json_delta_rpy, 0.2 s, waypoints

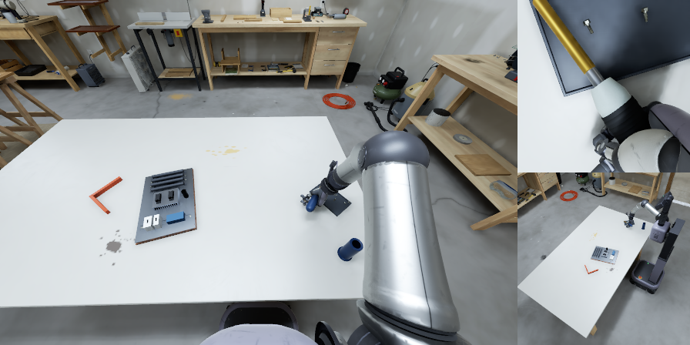R 526 -186 796, 35 77 -53, -40 -39 -83, 0, tips 14 54 98, 17 61 105, 4 33 102, -11 49 102. Base. Head 0 50. Camera 129 -2 1413, 65 0 -76, 0 -100 0

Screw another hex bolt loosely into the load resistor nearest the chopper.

{"arm": {"position": {"x": -3.4, "y": 0.0, "z": 7.2}, "rotation": {"roll": -0.2, "pitch": 0.1, "yaw": 0.1}, "thumb": {"thumb_x": 2.8, "thumb_y": 16.5, "thumb_z": -10.8}, "index": {"index_x": 0.5, "index_y": -5.4, "index_z": -0.3}, "middle": {"middle_x": 1.1, "middle_y": -6.4, "middle_z": -3.7}, "ring": {"ring_x": 0.0, "ring_y": 0.5, "ring_z": 0.0}}, "base": {"forward": 0.1, "left": 0.4, "turn_left": 0.0}}
